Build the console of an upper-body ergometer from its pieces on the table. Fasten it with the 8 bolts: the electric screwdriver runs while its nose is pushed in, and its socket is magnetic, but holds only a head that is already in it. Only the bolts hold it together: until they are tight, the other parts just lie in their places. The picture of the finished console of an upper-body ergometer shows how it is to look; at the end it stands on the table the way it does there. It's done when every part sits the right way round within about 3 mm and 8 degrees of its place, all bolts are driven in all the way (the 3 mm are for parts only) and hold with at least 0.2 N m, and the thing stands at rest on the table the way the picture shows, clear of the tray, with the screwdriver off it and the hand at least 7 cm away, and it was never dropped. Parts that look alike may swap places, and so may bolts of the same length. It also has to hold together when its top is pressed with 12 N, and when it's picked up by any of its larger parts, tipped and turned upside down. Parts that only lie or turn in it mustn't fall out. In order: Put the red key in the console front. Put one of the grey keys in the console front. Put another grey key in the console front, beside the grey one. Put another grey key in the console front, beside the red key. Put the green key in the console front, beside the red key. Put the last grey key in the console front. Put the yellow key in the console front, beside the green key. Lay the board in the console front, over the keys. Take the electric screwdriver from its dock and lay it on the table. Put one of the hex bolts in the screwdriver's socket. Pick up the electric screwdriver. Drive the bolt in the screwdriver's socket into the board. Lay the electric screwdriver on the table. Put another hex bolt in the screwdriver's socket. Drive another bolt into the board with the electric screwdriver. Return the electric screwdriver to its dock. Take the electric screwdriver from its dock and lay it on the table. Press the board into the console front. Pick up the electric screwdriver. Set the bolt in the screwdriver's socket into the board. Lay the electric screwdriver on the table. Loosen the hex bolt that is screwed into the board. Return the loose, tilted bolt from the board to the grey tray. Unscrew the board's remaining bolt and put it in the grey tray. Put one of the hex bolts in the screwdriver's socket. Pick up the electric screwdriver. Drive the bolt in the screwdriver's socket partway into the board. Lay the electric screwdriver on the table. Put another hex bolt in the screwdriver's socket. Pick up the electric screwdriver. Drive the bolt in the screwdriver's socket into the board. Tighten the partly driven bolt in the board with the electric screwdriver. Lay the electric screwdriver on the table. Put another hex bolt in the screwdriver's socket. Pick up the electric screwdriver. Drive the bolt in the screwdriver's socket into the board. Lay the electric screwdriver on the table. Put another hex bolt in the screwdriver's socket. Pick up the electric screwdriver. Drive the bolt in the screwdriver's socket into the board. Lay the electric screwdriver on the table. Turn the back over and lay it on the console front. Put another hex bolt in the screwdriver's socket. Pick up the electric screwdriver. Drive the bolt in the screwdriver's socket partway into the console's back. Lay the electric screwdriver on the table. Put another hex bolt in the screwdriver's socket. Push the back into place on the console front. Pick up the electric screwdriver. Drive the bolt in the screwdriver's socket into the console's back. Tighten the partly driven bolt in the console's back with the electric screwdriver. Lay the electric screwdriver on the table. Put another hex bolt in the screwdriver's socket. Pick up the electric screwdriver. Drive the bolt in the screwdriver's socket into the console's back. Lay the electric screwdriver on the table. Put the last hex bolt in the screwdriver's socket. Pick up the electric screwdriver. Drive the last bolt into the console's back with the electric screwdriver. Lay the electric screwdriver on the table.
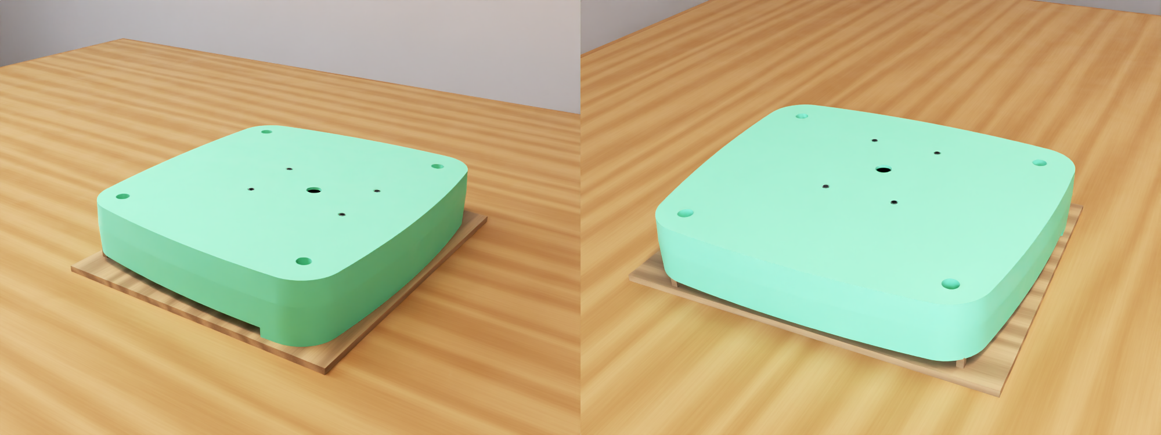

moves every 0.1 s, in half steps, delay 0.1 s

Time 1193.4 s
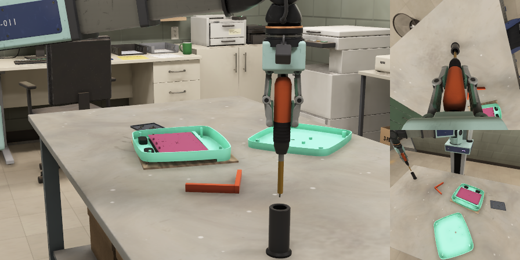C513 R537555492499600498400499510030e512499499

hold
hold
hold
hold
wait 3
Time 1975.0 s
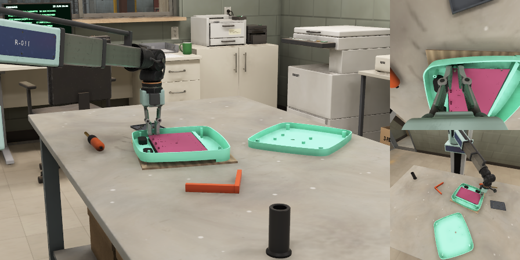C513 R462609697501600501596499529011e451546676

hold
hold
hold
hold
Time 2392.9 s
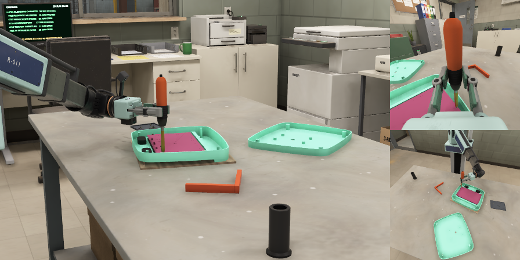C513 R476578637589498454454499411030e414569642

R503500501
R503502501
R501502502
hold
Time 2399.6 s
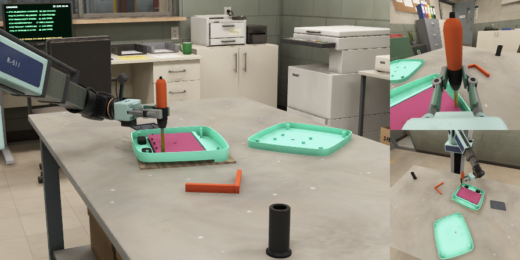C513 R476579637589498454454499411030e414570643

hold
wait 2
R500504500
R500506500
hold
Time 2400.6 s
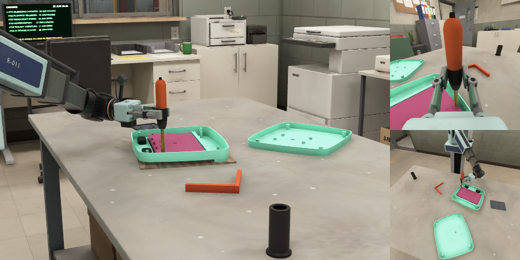C513 R476580637589498454454499411030e414571643

hold
R500506500
hold
hold
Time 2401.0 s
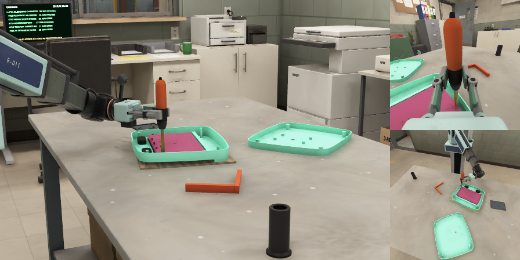C513 R476580637589498454454499411030e414571643

hold
hold
hold
R501506502
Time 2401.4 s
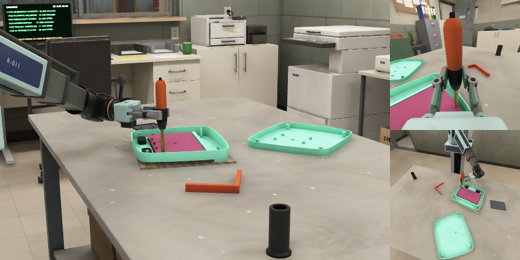C513 R476580637589498454454499411030e414571643

hold
hold
hold
hold
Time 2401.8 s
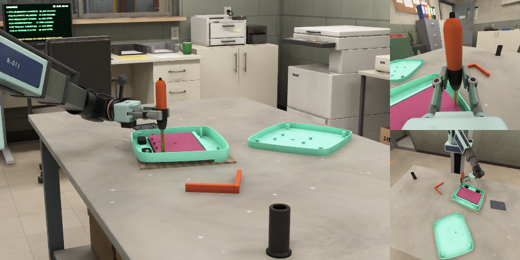C513 R476580637589498454454499411030e414572643

hold
hold
hold
hold
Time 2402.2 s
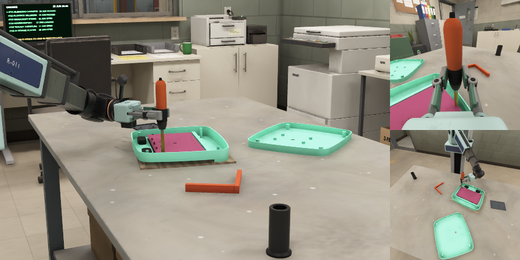C513 R476580637589498454454499411030e414572643

hold
R500506500
hold
hold
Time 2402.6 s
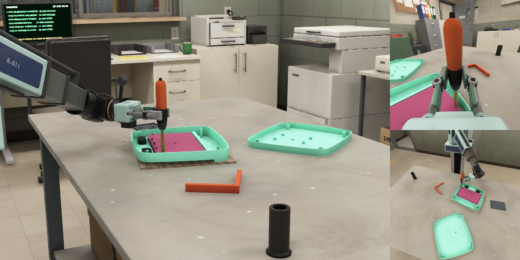C513 R476580637589498454454499411030e414572643

hold
hold
hold
R500506500
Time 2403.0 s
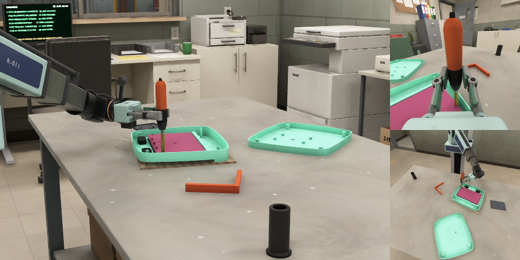C513 R476580637589498454454499411030e414572643

hold
hold
hold
hold
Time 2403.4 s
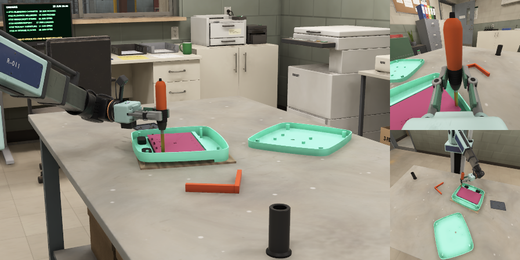C513 R476580637589498454454499411030e414572643

hold
hold
R500506500
hold
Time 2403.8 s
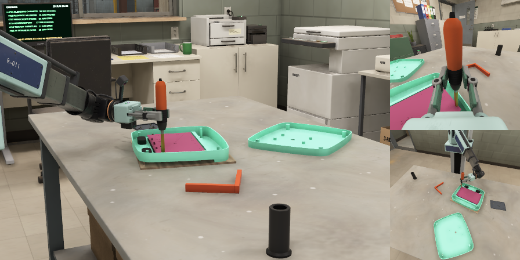C513 R476580637589498454454499411030e414572643

R500506500
hold
hold
hold
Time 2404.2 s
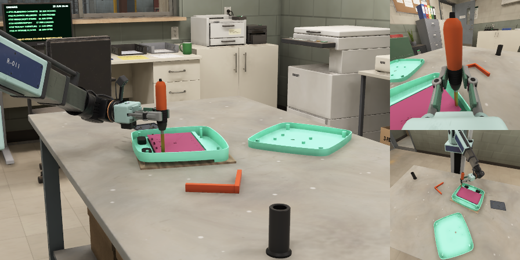C513 R476581637589498454454499411030e414572643

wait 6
R500504500
R500500500
R500498500
R500498500
hold
hold
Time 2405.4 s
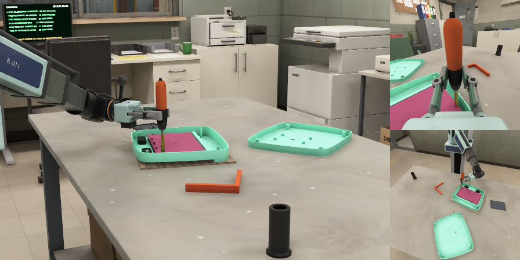C513 R476580637589498454454499411030e414572643

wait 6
R500500500
hold
hold
hold
hold
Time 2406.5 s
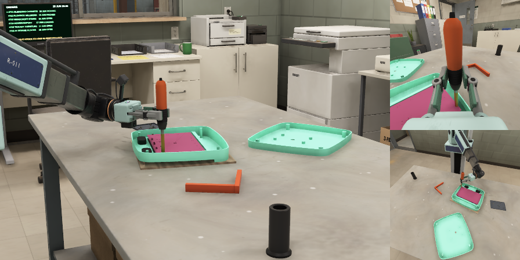C513 R476580637589498454454499411030e414571643

hold
hold
hold
hold
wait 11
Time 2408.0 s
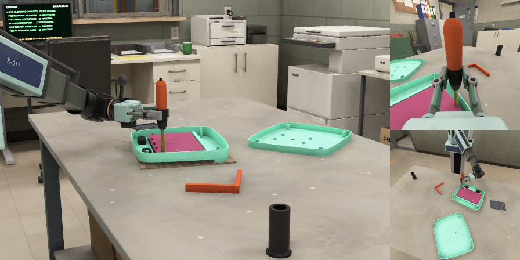C513 R476580637589498454454499411030e414571643

hold
hold
hold
hold
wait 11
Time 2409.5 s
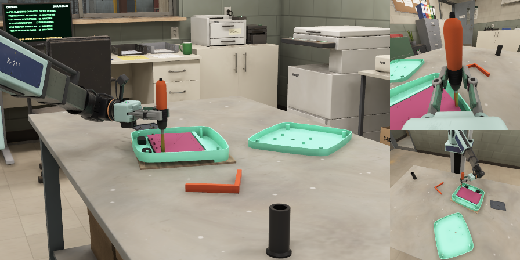C513 R476580637589498454454499411030e414571643

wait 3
R500490500
R497466499
R497440499
R496432500
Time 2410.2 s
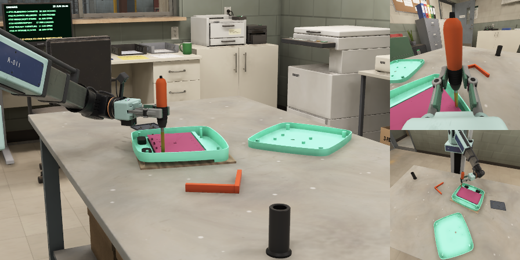C513 R476577637589498454454499411030e414570643

R492444507503502503500
R475468525514506514500
R455494545527512524500
R437522563537518535500
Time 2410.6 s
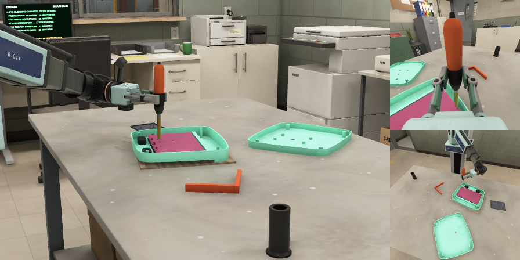C513 R474569639588505452452500412030e413560644

R426540574544522541500
R417552580547522544500
R414556581550522545500
R414558581550524547500
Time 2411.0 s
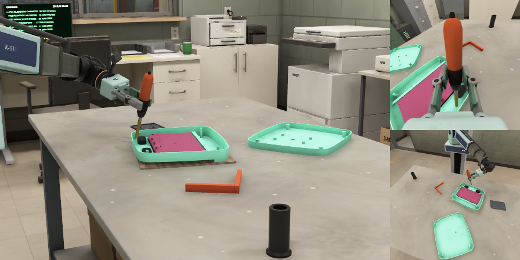C513 R461577651576538448441509420030e408550657

R414558583550524547500
R416556582549524548500
R416554582549522548500
R417554584550522547500
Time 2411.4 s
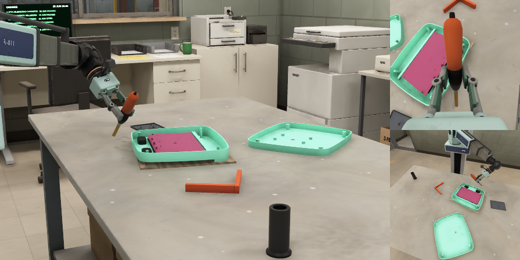C513 R445587665554571455427512433030e405542668

R417554584550524547500
R417556584551524549500
R418554581550522547500
R419552579548522546500
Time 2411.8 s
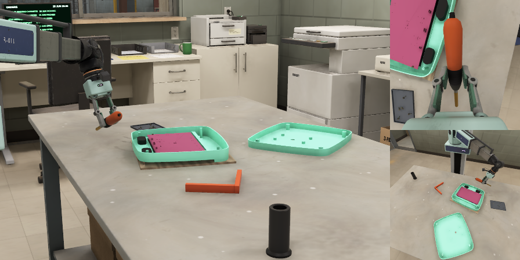C513 R430598680525593474416508447030e406539672

R424550570544520541500
R444552550531516531500
R468552528520510518500
R487550511510504509500
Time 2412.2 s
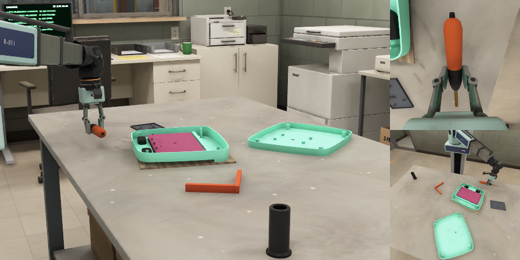C513 R418606691504600493410500457030e408542672

R497546503
R500536500
R499522498
R499512498
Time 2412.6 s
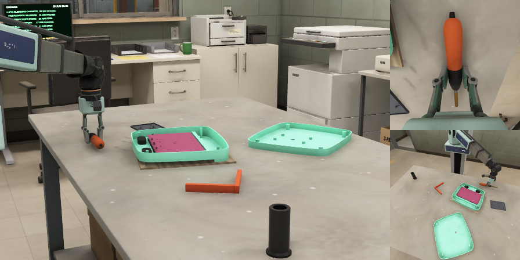C513 R417614692499600497409498458030e408549671

hold
hold
R500498500
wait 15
R500500500500500500515
hold
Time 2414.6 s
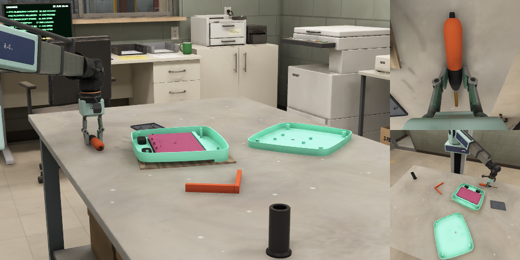C513 R416616692500600497409499458030e408551671

hold
hold
R500496500
R500480500
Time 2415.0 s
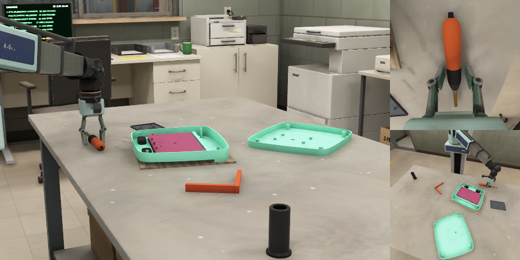C513 R416615692500600498409499458045e408551671

R499462503500502500500
R502448506500510500500
R507446512500522500497
R517460526502540499500
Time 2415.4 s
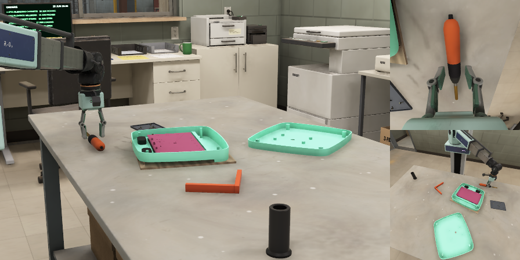C513 R417609692499600497408499461045e408546671

R525480535502556499495
R529494542502566499505
R530500544500570500507
R530500544500572500500
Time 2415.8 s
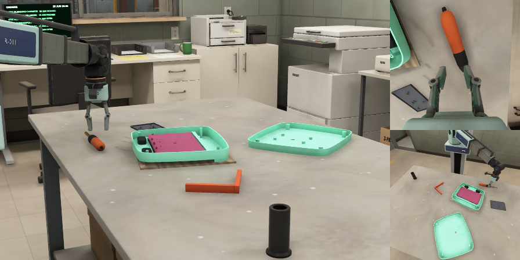C513 R420605698499600498400499493037e411542676

R531500546502572499507
R533500545502572499500
R532502543502570499507
R532502543502570499500
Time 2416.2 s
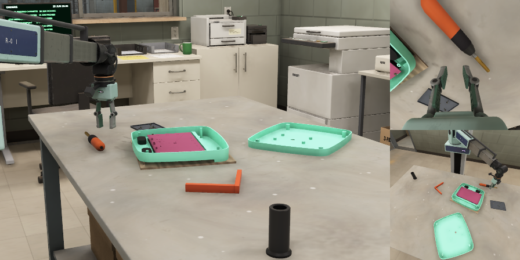C513 R425605706498600499407499536031e416542684

R530502544502570499508
R528500545502572499500
R528500545502572499507
R529500547500572500500
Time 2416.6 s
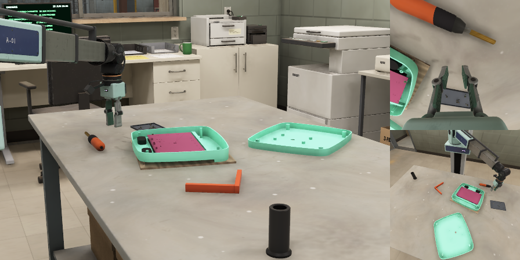C513 R429605712498600500426499567030e421542692

R531500546500570500507
R531502546502570499500
R530502544502570499508
R530502544502572499500
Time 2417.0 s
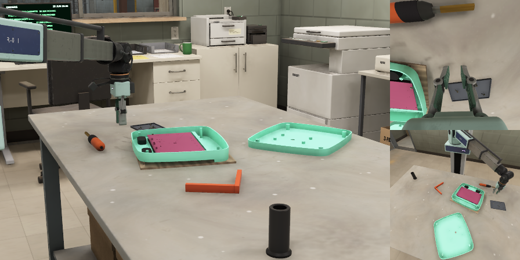C513 R434606721498600500466499594023e426543700

R530500544502572499507
R530502544502572499500
R530502544502570499507
R529502547502570499500
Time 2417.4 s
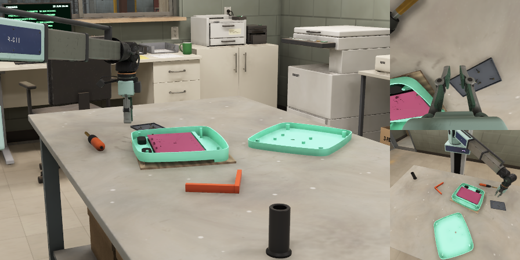C513 R439606729499600501508499600018e431543707

R530500549500570500508
R529498547500572500500
R530498544502572499507
R530498544502572499500
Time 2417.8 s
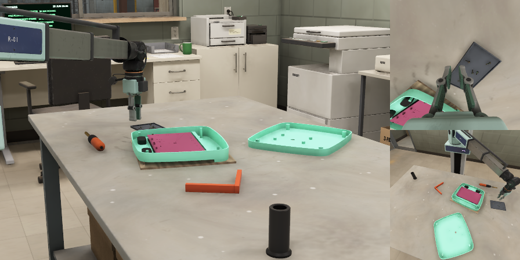C513 R444606738499600501549499587013e436543716

R528498545502570499507
R529500547502570499500
R530502544502570499507
R532500543502572499500
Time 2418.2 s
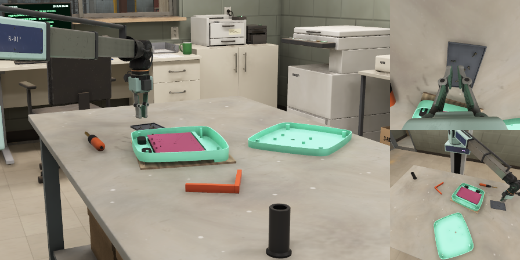C513 R449606746500600502580499559008e441543723

R531502541500570500500
R525510537500560500500
R520520529500548500500
R511530517502530499500
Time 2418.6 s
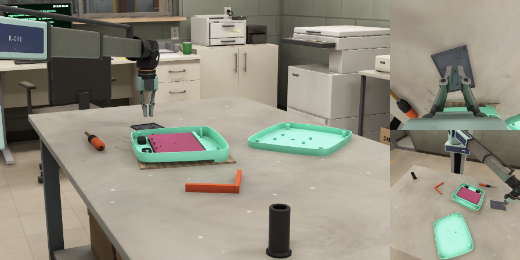C513 R454607754501600501597499524009e446544731

R507532508502516499500
R501524504
R501512502500502500500
hold
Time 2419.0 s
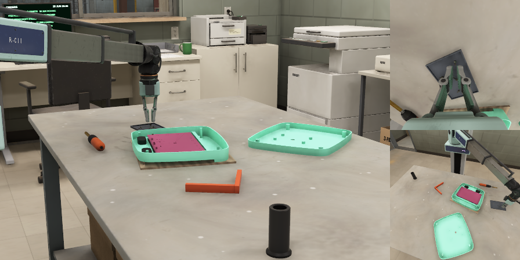C513 R455611756501600502599499514009e447548733

hold
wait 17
R502508499
R501518497499502498500
R501524497
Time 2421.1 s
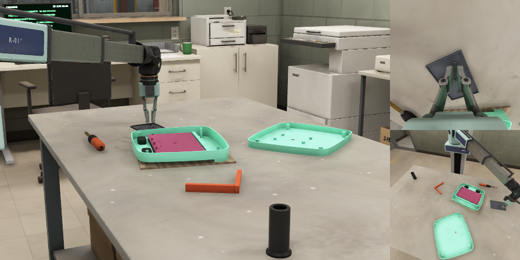C513 R455612756501600502599499513009e447549733

R500524500
R500516500
hold
R500502500
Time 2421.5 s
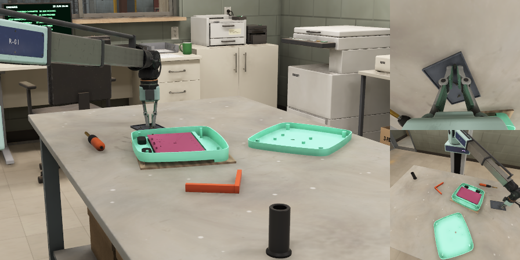C513 R455616755502600501599498513009e447552733

R500502500500500500495
R500502500500500500491
R500496500
hold
R500502500
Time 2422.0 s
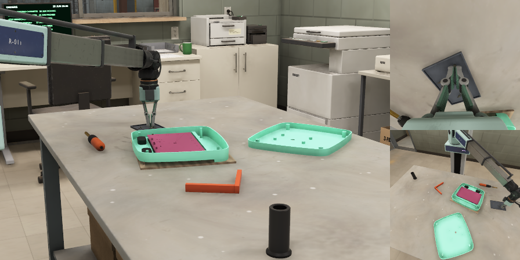C513 R455616755502600501599498513002e447553733

R500504500
hold
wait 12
R500494500
R500480500
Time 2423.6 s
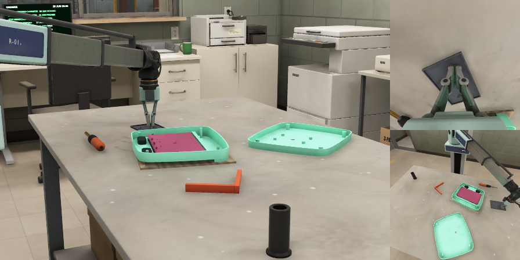C513 R455616755502600501599498513002e447553733

R497466499500494500500
R489464494501482497500
R477472492502466493500
R468488489504450488500
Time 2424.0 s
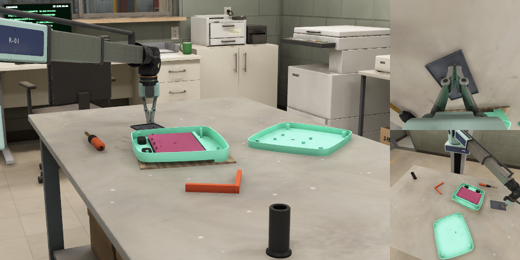C513 R455612755502600501599498514002e446549732

R463498487505438485500
R459506484504432483500
R457506484503430481500
R457506484501430480500
